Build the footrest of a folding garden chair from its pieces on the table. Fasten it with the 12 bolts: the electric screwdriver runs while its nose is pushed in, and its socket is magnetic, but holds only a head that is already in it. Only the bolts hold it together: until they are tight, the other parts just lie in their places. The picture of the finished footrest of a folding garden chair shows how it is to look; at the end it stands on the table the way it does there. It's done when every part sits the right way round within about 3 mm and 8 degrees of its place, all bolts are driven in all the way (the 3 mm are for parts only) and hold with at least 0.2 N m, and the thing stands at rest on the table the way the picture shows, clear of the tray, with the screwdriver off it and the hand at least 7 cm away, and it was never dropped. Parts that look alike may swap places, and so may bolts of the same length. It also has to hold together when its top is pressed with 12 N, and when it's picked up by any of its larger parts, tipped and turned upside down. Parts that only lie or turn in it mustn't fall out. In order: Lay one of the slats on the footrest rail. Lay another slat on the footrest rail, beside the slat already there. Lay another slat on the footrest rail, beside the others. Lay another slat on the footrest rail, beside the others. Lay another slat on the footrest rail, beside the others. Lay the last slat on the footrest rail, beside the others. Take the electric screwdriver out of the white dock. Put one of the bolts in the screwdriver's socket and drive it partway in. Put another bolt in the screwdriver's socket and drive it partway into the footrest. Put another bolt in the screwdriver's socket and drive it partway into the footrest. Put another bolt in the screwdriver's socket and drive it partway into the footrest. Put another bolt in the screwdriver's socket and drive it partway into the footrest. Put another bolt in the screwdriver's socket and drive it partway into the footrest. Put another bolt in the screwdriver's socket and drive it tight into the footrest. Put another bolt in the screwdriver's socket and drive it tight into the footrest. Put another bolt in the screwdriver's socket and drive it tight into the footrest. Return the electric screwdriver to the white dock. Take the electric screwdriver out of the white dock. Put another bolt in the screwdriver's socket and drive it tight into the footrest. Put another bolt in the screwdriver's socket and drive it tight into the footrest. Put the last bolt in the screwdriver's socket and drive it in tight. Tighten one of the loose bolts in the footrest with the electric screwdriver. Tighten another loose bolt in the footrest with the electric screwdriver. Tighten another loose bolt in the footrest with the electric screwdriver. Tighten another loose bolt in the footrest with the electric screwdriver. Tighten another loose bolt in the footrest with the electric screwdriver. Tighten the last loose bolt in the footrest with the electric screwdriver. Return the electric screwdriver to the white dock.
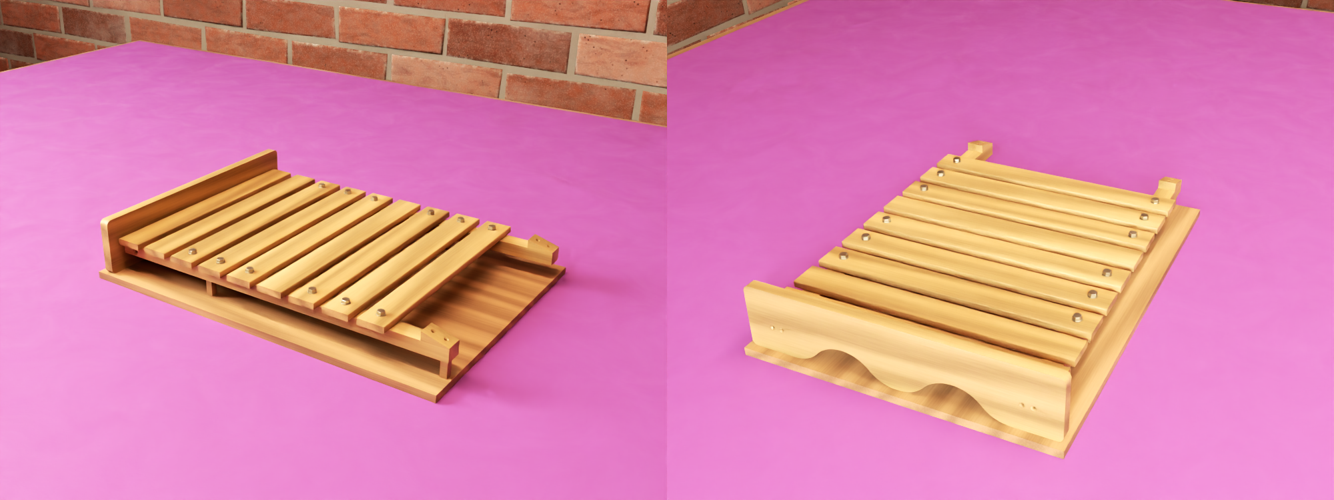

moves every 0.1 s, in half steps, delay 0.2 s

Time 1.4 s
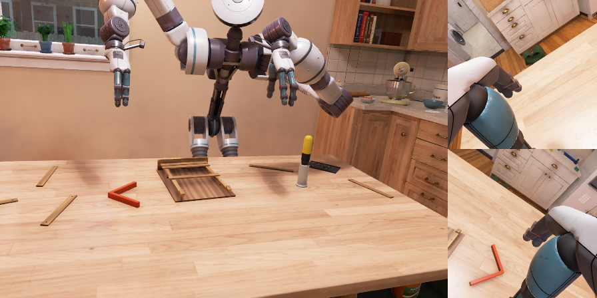C517 R415554559500600500529500404119t521487652i530630654m506630655e395419662 L552543562500600500471500596119t521513652i530370654m506370654e627553635

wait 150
R500496500 L500496500
R500482500e498486504 L500480500e499484501
R500462500497500500500e497468508 L499460501497500500500e494466505
R500444500e497450505 L499440501e490452509
R500442503e499442499 L500442503e484454515
R499448501e499444496 L501450501e481460517
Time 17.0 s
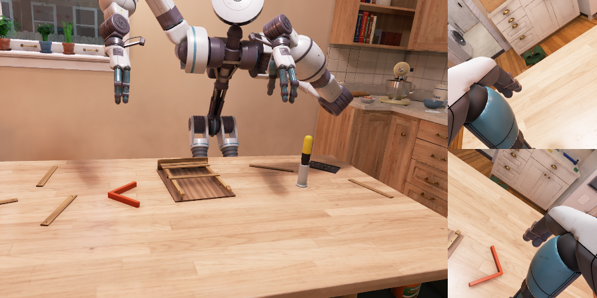C517 R415548559500600499529499404119t521487652i530630654m506630655e395413664 L552537562500600499471501596119t521513652i530370654m506370654e626547635

R500466500e501456489 L501470499e481476517
R501490499503500500500 L500494497503500500500
R501506499 L500510497
hold
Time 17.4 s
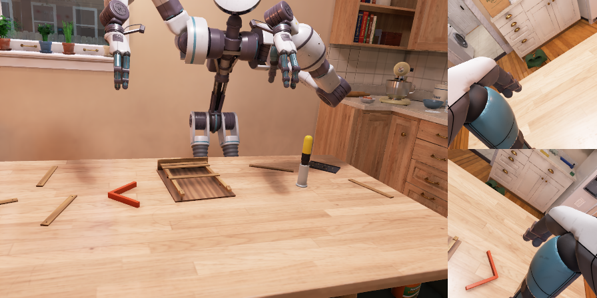C517 R415539560500600499529499404119t521487652i530630654m506630655e395404662 L552528562500600499470501596119t521513652i530370654m506370654e623541638

hold
hold
hold
R500500500
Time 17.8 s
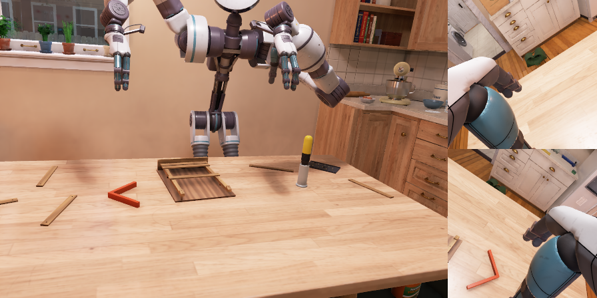C517 R415540559500600500529500404119t521487652i530630654m506630655e396404662 L552529562500600500471500596119t521513652i530370654m506370654e623542638

hold
hold
hold
hold
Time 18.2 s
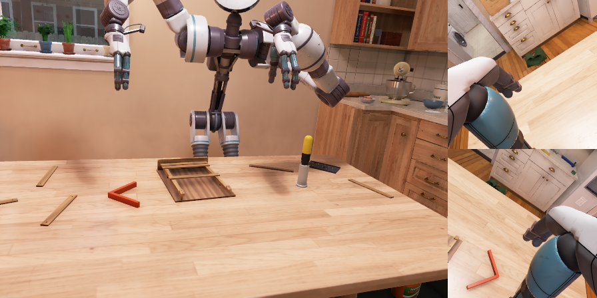C517 R415540559500600500529500404119t521487652i530630654m506630655e395404662 L552529562500600500471500596119t521513652i530370654m506370654e623542638

hold
hold
hold
hold
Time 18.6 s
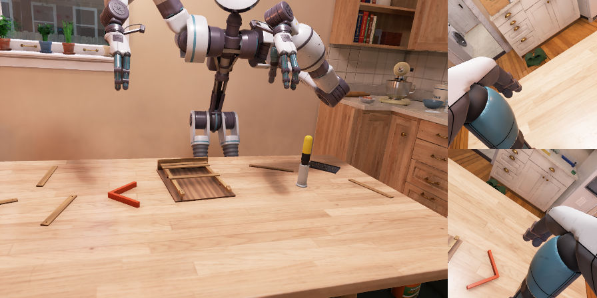C517 R415540559500600500529500404119t521487652i530630654m506630655e395404662 L552529562500600500471500596119t521513652i530370654m506370654e623542638

hold
L500500500
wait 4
Li498500500m500510500
Li496500500m500537493
Li493500499m501565468
Li494500499m502562450
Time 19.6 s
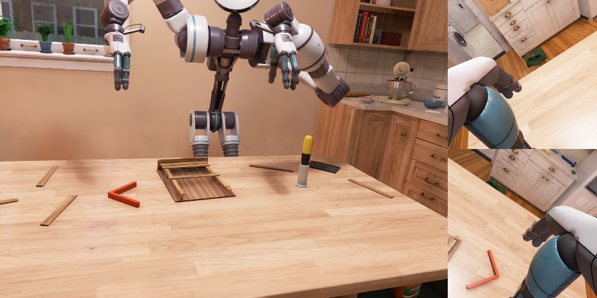C517 R415540559500600500529500404119t521487652i530630654m506630655e395404662 L552529562500600500471500596116t521514652i528371654m506383654e623542638

Lm503537448
hold
Li499500500
Lm500501496
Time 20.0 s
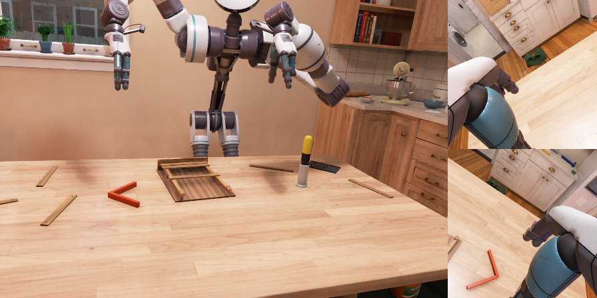C517 R415540559500600500529500404119t521487652i530630654m506630655e395404662 L552529562500600500471500596085t521514652i522371653m508445597e623542638

hold
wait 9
R497498500
R494496500
R490494498497502500500
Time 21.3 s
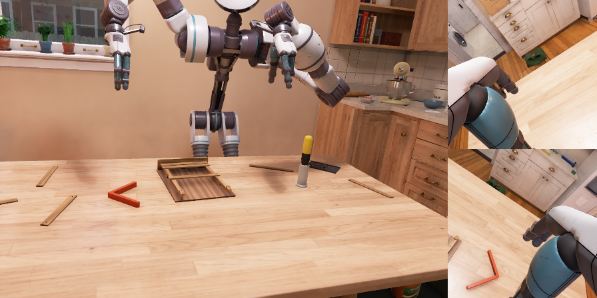C517 R415540559500600500529500404119t521487652i530630654m506630655e395404662 L552529562500600500471500596085t521514652i522371653m508446593e623542638

R487494498496504498500
R486492499496504498500
R482490500494504500500
R480488499493504498500
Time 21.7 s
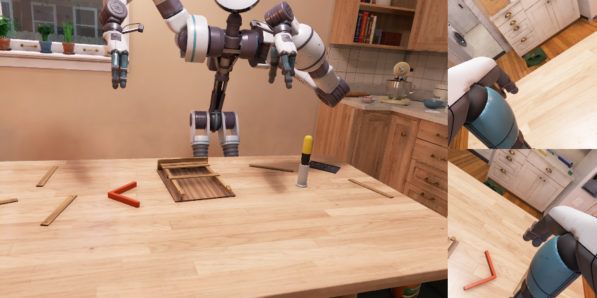C517 R413539559501600498527497404119t521487652i530630654m506630655e393405664 L552529562500600500471500596085t521514652i522371653m508446593e623542638

R477488499493504498500
R473488500493506498500
R470486500492506497500
R470488500492506497500
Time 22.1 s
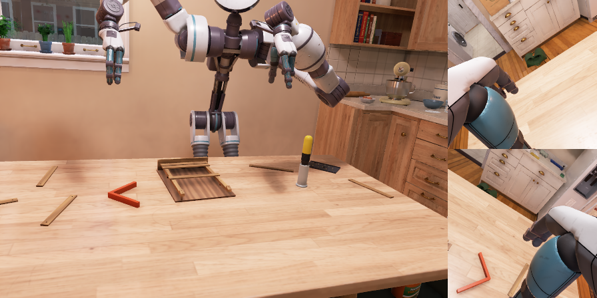C517 R408536559502600493524493403119t521487652i530630654m506630655e389406669 L552529562500600500471500596085t521514652i522371653m508446593e623542638

R469488501490506498500
R466488501490508498500
R466488504489508497500
R466490504490508495500
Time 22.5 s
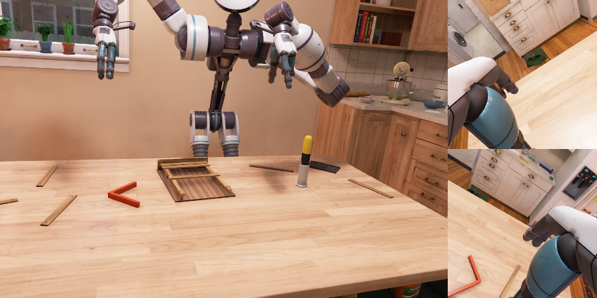C517 R402534559503599486519486403119t521487652i530630654m506630655e381410677 L552529562500600500471500596085t521514652i522371653m508446593e623542638

R464492505490510495500
R463496503492510497500e457530536
R466498504492510497500 Le494504502
R467500505492510497500
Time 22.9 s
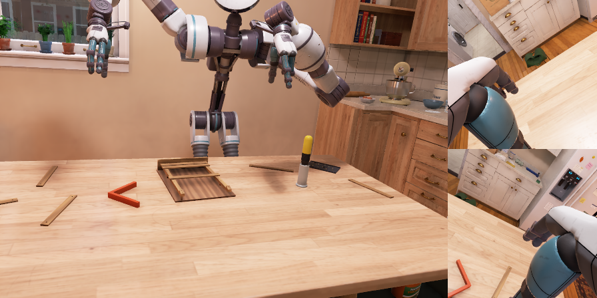C517 R395532559505598479513479403119t521487652i530630654m506630655e373416685 L552529562500600500471500596085t521514652i522371653m508446593e623542638

R468504507490508495500
R470504505492508494500
R471506504493508495500e457552536
R477510504493508495500
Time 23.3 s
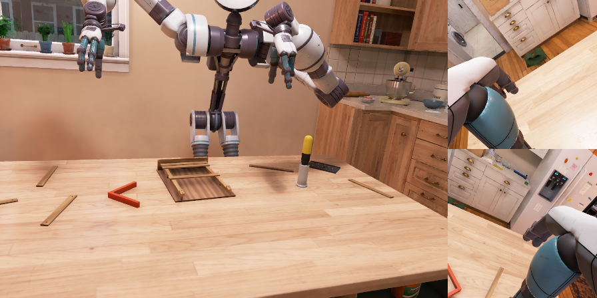C517 R389532560507596473506472404119t521487652i530630654m506630655e364424693 L552529562500600500471500596085t521514652i522371653m508446593e622543639

R483516505495508494500
R484518503495508494500e460560527
R489520502496506496500e457564524
R496522501496504496500
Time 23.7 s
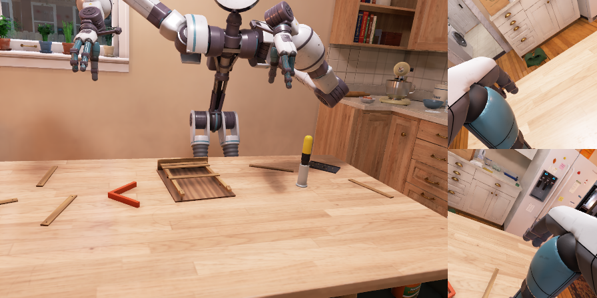C517 R384535561509594468499468405119t521487652i530630654m506630655e355436699 L552529562500600500471500596085t521514652i522371653m508446593e622542638

R497524500498504494500e464568516
R501530499499504493500e465574512
R506528495500504494500e467576508
R509528492500504497500e470572502
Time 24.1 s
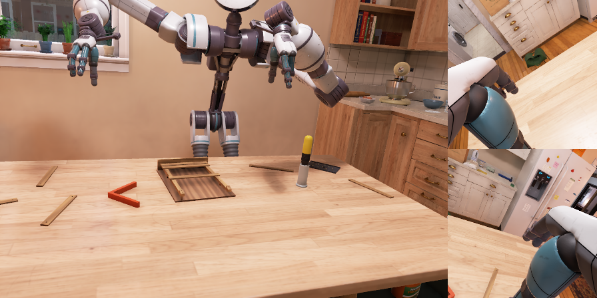C517 R384540561513593466495467406119t521487652i530630654m506630655e348450703 L552529562500600500471500596085t521514652i522371653m508446593e622543639

R513532491502504496500e472574496
R515536490502504496500e475574490
R518538487504502496500e480572486
R521538487506500498500e483570481
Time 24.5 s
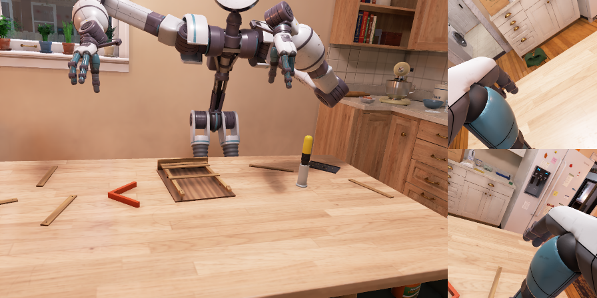C517 R386546559515593467492468406119t521487652i530630654m506630655e342465703 L552529562500600500471500596085t521514652i522371653m508446593e622542639

R528536486507500499500e484568476
R532532485507498499500e486564472
R536534487508498500500e489562467
R538530485507496502500e494558466
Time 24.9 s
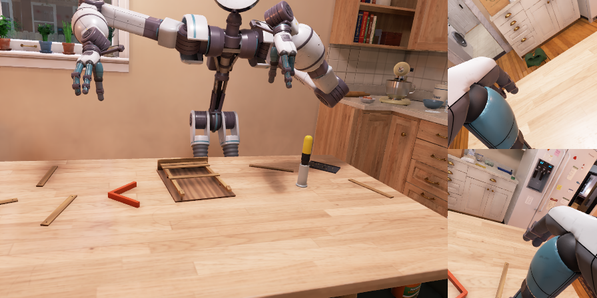C517 R391553556516594471491472404119t521487652i530630654m506630655e339478698 L552529562500600500471500596085t521514652i522371653m508446593e622542638

R542526487507494502500e495552464
R545524487508492500500e498548462
R545518487508492503500e499542460
R546522489510492505500e502540458
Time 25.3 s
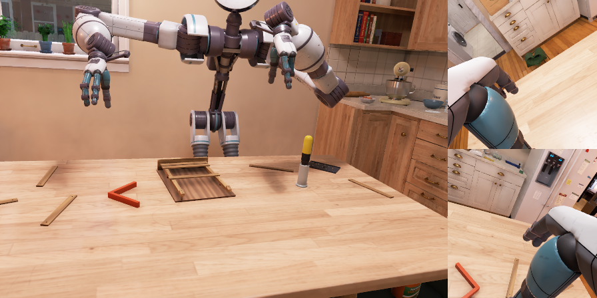C517 R400559554517596477495477403119t521487652i530630654m506630655e337489691 L552529562500600500471500596085t521514652i522371653m508446593e622542639

R548512487508492503500e504536459
R547512490508490503500e505532458
R545504490507490505500
R544504493507488505500e505520458
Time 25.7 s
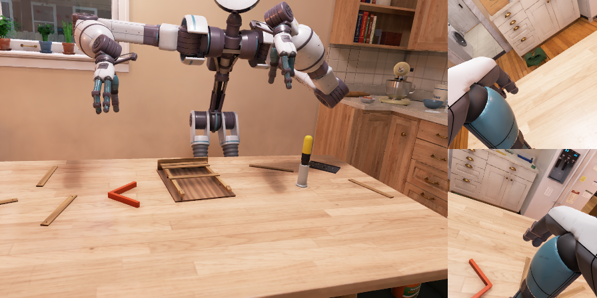C517 R409562552515597484502483401119t521487652i530630654m506630655e338497683 L552529562500600500471500596085t521514652i522371653m508446593e622543638

R543506494508490506500 Le501498504
R543500491505488506500
R541514498509488508500
R537494494505490506500e508510466
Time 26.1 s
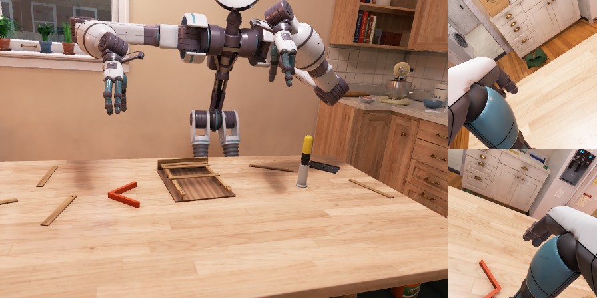C517 R417564551512599490510489401119t521487652i530630654m506630654e339500674 L552530562500600500471500596085t521514652i522371653m508446593e622543639

R534496496505490506500
R530496498505490506500
R529490496504490507500
R526494499504490507500
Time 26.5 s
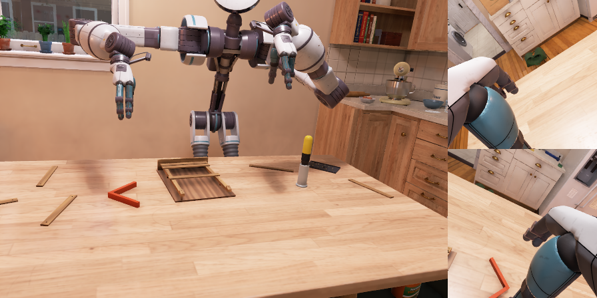C517 R424562549509599494518493402119t521487652i530630654m506630654e341502667 L552529562500600500471500596085t521514652i522371653m508446593e622543638

R526496499504492507500
R520492498504492504500
R518494500504492504500
R516494499502494506500
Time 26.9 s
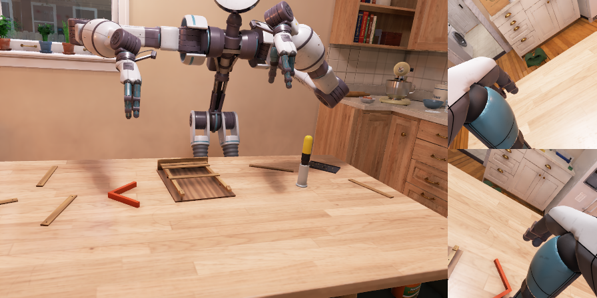C517 R429561549504600498524497403119t521487652i530630654m506630654e343501662 L552529562500600500471500596085t521514652i522371653m508446593e622543638

R514494501501496504500
R511494501503496503500
R508496500503496503500
R507496499500496503500
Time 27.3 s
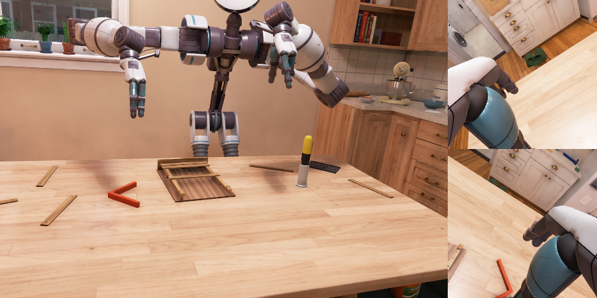C517 R432560549501600499527499404119t521487652i530630654m506630654e344501659 L552529562500600500471500596085t521514652i522371653m508446593e622543638

R504498499
R503498500500498500500
hold
hold
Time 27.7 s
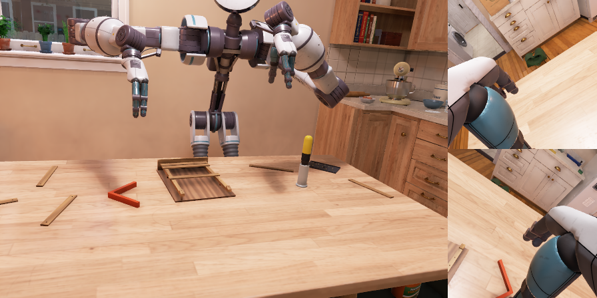C517 R433560549500600500529500404119t521487652i530630654m506630654e344501658 L552529562500600500471500596085t521514652i522371653m508446593e622543638

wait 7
L503500500t500498501i500509502e513486502
L514498504503502500500t500494501i500513502e531470510
L528498507507508499500t500491501i500514501e546456518
L539504511516516497500t500489501i500512500e554452524
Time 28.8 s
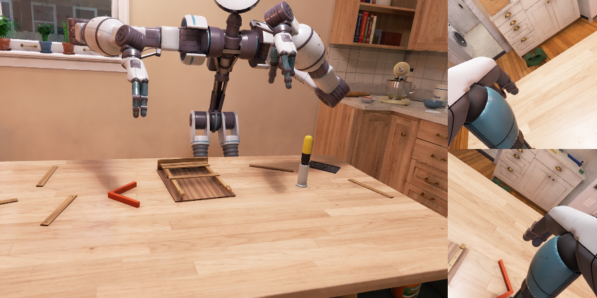C517 R433560549500600500530500404119t521487652i530630654m506630654e344501658 L553529562500600501471499596079t522512652i522379654m508446593e625540638

L545520511523524496500t500489501i500510500e556450527
L549526510527528497500i500510498e559444533
L550530509527530500500t499496498i500511492e561440539
L555534510525532501500t500494499i502511487e561440545
